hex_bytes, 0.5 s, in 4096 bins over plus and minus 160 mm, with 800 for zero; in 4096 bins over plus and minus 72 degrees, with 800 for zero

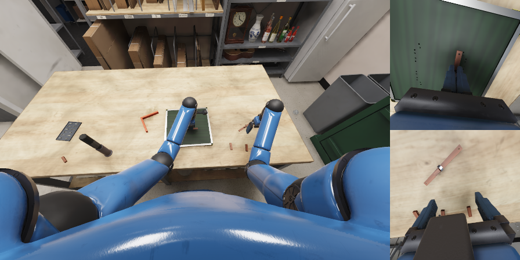R 383 702 420, 0 100 0, 100 0 5, 94. L -28 724 456, -1 100 0, 7 0 -100, 7. Base. Camera 767, 0 86 52, 100 0 0

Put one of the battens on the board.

8008008008008008000008078158247FC7FC7FCFFF800800800
